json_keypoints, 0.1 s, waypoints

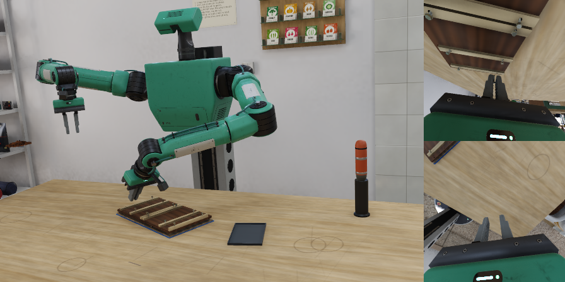R 482 -293 272, -1 0 -100, 70 -71 -1, 24. L 597 42 68, -22 -57 -79, 92 -39 3, 6. Base. Camera 1797 937 528, -88 -43 -19, -42 90 -8
{"right": {"points": [482.3, -293.4, 391.9, 465.9, -277.1, 272.1, 497.1, -308.8, 271.8]}, "left": {"points": [623.3, 110.1, 162.8, 608.8, 36.7, 68.1, 584.9, 47.0, 67.4]}, "base": [0.0, 0.0, 0.000]}

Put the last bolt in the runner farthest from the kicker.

{"right": {"points": [482.5, -294.3, 391.8, 466.0, -277.2, 272.1, 497.2, -308.8, 271.5]}, "left": {"points": [621.4, 93.9, 145.8, 601.0, 15.8, 56.6, 582.7, 23.9, 55.8]}, "base": [0.2, 0.1, 0.000]}
